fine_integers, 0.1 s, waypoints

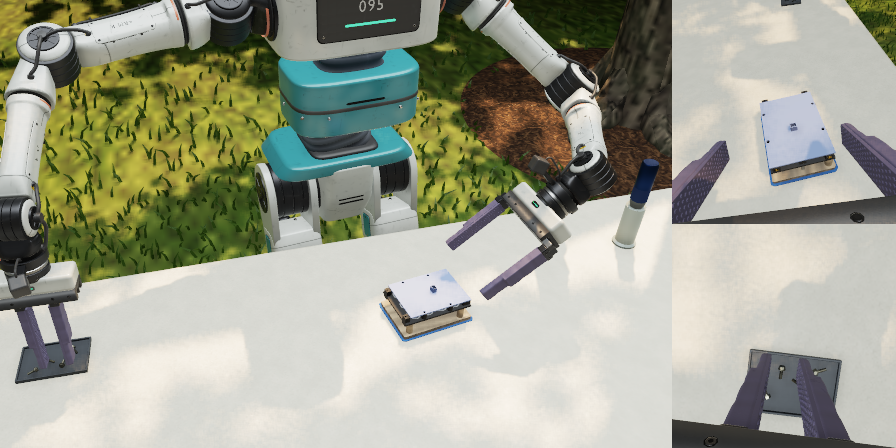R 373 -645 35, 14 -2 -99, -16 -99 -1, 30. L 480 63 106, -6 -79 -61, -100 8 0, 128. Base. Camera 1190 -456 831, -75 28 -60, 35 94 0
37275,-64502,3540,31191,-2486,2229,2973,48023,6274,10596,15992,-17282,7893,12800,0,0,0

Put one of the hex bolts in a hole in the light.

37286,-64508,3424,31173,-2401,2249,1173,47991,6211,10583,15977,-17317,7887,12800,26,-8,0
